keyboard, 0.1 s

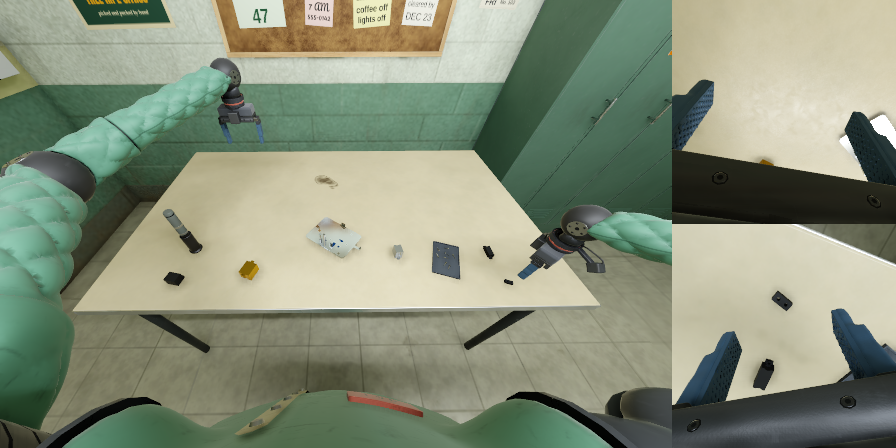R 603 608 366, 0 100 0, -84 0 -54, 76. L -341 410 804, 0 100 0, 100 0 1, 110. Base. Head -1 47. Camera 720, 0 74 67, 100 0 0

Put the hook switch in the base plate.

R> f11 w1 q5 x31
